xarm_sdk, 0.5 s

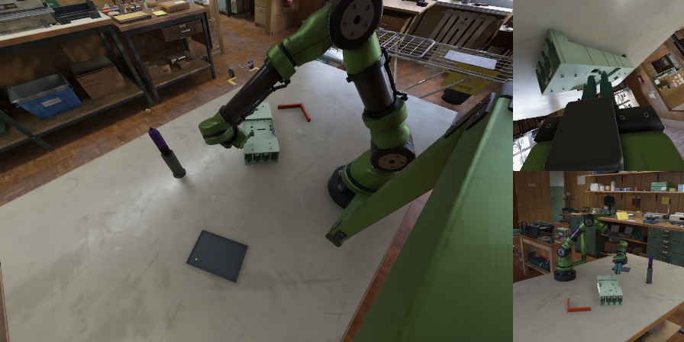R 395 162 113, 35 -63 -70, 94 20 28, 11. Camera 31 449 536, 41 -41 -81, -71 -71 0
arm.set_servo_cartesian([394.6, 162.4, 112.9, 158.1, 41.1, 87.4])
arm.set_gripper_position(103)

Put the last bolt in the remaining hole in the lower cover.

arm.set_servo_cartesian([346.7, 225.2, 108.8, 156.9, 21.7, 89.2])
